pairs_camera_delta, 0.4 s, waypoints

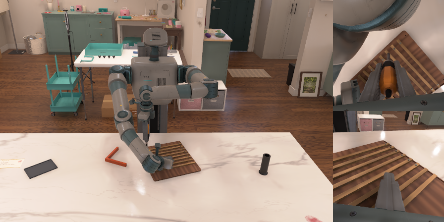R 19 266 1655, 35 5 93, 91 21 -36, 0. L -111 139 1639, -2 89 46, 24 -44 87, 27. Base. Camera 1775, 3 -89 -45

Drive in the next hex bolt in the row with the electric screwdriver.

R: position x=+0 y=+4 z=+1 rotation rx=-0.4 ry=-0.1 rz=+0.4 | L: position x=+3 y=-11 z=-11 rotation rx=-0.3 ry=+0.1 rz=+0.0 grip=-10 | base forward=+0 left=+0 turn_left=+0.0
